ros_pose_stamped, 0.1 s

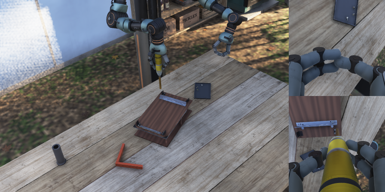R 425 -353 1031, 0 2 -100, -94 -35 0, 23, tips 0 -20 144, 12 22 147, -12 18 146. L 430 105 894, 1 -56 -83, -62 -66 44, 0, tips 0 5 128, 12 -3 129, -12 -4 130. Base. Camera 1561 -1253 2012, -64 44 -63, 62 78 -8
right_pose: {position: {x: 0.4248, y: -0.3531, z: 1.0315}, orientation: {x: -0.823, y: 0.568, z: 0.007, w: 0.007}}
right_gripper: {position: 0.0231}
right_thumb: {thumb_x: 0.0000, thumb_y: -0.0200, thumb_z: 0.1443}
right_index: {index_x: 0.0115, index_y: 0.0219, index_z: 0.1466}
right_middle: {middle_x: -0.0115, middle_y: 0.0185, middle_z: 0.1462}
left_pose: {position: {x: 0.4296, y: 0.1055, z: 0.8944}, orientation: {x: 0.905, y: -0.310, z: 0.099, w: 0.275}}
left_gripper: {position: 0.0000}
left_thumb: {thumb_x: 0.0000, thumb_y: 0.0049, thumb_z: 0.1282}
left_index: {index_x: 0.0115, index_y: -0.0026, index_z: 0.1291}
left_middle: {middle_x: -0.0115, middle_y: -0.0040, middle_z: 0.1299}
base: {forward: 0.0000, left: 0.0000, turn_left: 0.000}

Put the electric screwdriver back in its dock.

right_pose: {position: {x: 0.4170, y: -0.3988, z: 1.0464}, orientation: {x: -0.813, y: 0.583, z: 0.007, w: 0.007}}
right_gripper: {position: 0.0083}
right_thumb: {thumb_x: 0.0000, thumb_y: 0.0045, thumb_z: 0.1327}
right_index: {index_x: 0.0115, index_y: 0.0005, index_z: 0.1384}
right_middle: {middle_x: -0.0115, middle_y: -0.0014, middle_z: 0.1381}
left_pose: {position: {x: 0.4296, y: 0.1050, z: 0.8946}, orientation: {x: 0.905, y: -0.310, z: 0.100, w: 0.275}}
left_thumb: {thumb_x: 0.0000, thumb_y: 0.0033, thumb_z: 0.1268}
left_index: {index_x: 0.0115, index_y: -0.0027, index_z: 0.1285}
left_middle: {middle_x: -0.0115, middle_y: -0.0024, middle_z: 0.1289}
base: {forward: 0.0000, left: -0.0001, turn_left: 0.000}
